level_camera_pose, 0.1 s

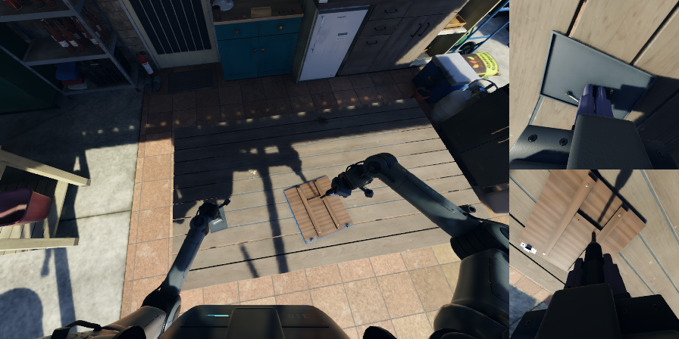R 377 788 199, 0 100 -1, 37 1 93, 29. L -205 986 101, 0 100 0, -48 0 87, 7. Base. Head 0 69. Camera 1003, 0 93 36, 100 0 0
R594697300500600499537501593029 L449746275500600500452500587007 B500500500 E500500

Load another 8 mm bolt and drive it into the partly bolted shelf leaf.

R594697300500600499537501593000 L449747275500600500451500587000
